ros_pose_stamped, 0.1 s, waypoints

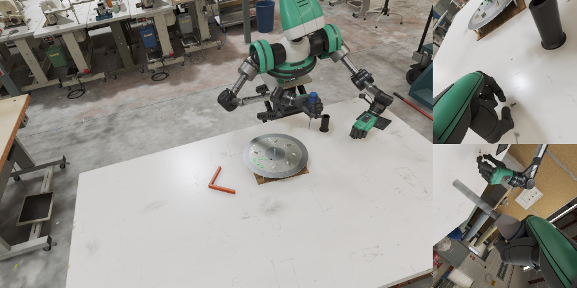R 629 -140 243, 98 17 -7, -17 97 -15, 0, tips 36 65 102, 20 36 71, 5 35 71, -9 30 67, -21 29 65. L 602 103 9, 0 0 -100, -24 97 0, 2, tips 18 -35 106, 18 -60 108, 6 -44 73, -10 -40 66, -21 -39 60. Base. Camera 1562 -770 1064, -75 12 -66, 26 96 -13
right_pose: {position: {x: 0.6293, y: -0.1397, z: 0.2431}, orientation: {x: -0.114, y: 0.724, z: 0.007, w: 0.681}}
right_gripper: {position: 0.0000}
right_thumb: {thumb_x: 0.0362, thumb_y: 0.0652, thumb_z: 0.1019}
right_index: {index_x: 0.0197, index_y: 0.0356, index_z: 0.0706}
right_middle: {middle_x: 0.0051, middle_y: 0.0350, middle_z: 0.0713}
right_ring: {ring_x: -0.0090, ring_y: 0.0303, ring_z: 0.0671}
right_little: {little_x: -0.0208, little_y: 0.0289, little_z: 0.0653}
left_pose: {position: {x: 0.6016, y: 0.1029, z: 0.0094}, orientation: {x: 0.120, y: -0.993, z: 0.002, w: 0.001}}
left_gripper: {position: 0.0025}
left_thumb: {thumb_x: 0.0179, thumb_y: -0.0346, thumb_z: 0.1060}
left_index: {index_x: 0.0181, index_y: -0.0599, index_z: 0.1080}
left_middle: {middle_x: 0.0064, middle_y: -0.0443, middle_z: 0.0728}
left_ring: {ring_x: -0.0098, ring_y: -0.0401, ring_z: 0.0660}
left_little: {little_x: -0.0211, little_y: -0.0390, little_z: 0.0596}
base: {forward: 0.0000, left: 0.0000, turn_left: 0.000}

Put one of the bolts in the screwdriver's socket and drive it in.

right_pose: {position: {x: 0.6295, y: -0.1391, z: 0.2442}, orientation: {x: -0.114, y: 0.726, z: 0.007, w: 0.679}}
right_thumb: {thumb_x: 0.0335, thumb_y: 0.0724, thumb_z: 0.0974}
right_index: {index_x: 0.0214, index_y: 0.0437, index_z: 0.0566}
right_middle: {middle_x: 0.0047, middle_y: 0.0411, middle_z: 0.0513}
right_ring: {ring_x: -0.0102, ring_y: 0.0403, ring_z: 0.0492}
right_little: {little_x: -0.0209, little_y: 0.0388, little_z: 0.0473}
left_pose: {position: {x: 0.6017, y: 0.1028, z: 0.0093}, orientation: {x: 0.120, y: -0.993, z: 0.002, w: 0.001}}
left_gripper: {position: 0.0030}
left_thumb: {thumb_x: 0.0179, thumb_y: -0.0340, thumb_z: 0.1060}
left_index: {index_x: 0.0181, index_y: -0.0593, index_z: 0.1079}
left_middle: {middle_x: 0.0064, middle_y: -0.0440, middle_z: 0.0743}
left_ring: {ring_x: -0.0099, ring_y: -0.0400, ring_z: 0.0661}
left_little: {little_x: -0.0209, little_y: -0.0390, little_z: 0.0598}
base: {forward: -0.0006, left: -0.0004, turn_left: 0.000}
